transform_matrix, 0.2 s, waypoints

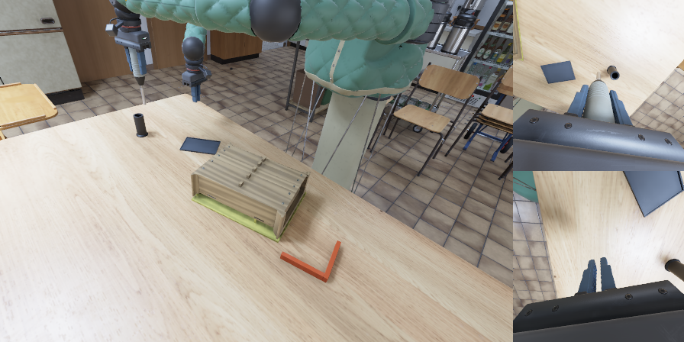R 607 -313 123, 0 0 -100, 88 47 0, 9. L 839 -247 297, 0 0 -100, 48 -88 0, 37. Base. Camera 1028 725 621, -48 -61 -63, -83 55 9
right matrix: -0.471 0.882 0.000 0.607 0.882 0.471 0.000 -0.313 0.000 0.000 -1.000 0.123; gripper: 0.009
left matrix: 0.879 0.477 0.004 0.839 0.477 -0.879 0.003 -0.247 0.005 -0.001 -1.000 0.297; gripper: 0.037
base: 0.000 0.000 0.000

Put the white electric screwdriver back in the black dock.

right matrix: -0.471 0.882 0.000 0.607 0.882 0.471 -0.001 -0.313 -0.001 0.000 -1.000 0.122; gripper: 0.010
left matrix: 0.879 0.477 0.013 0.852 0.477 -0.879 0.003 -0.288 0.013 0.003 -1.000 0.295; gripper: 0.027
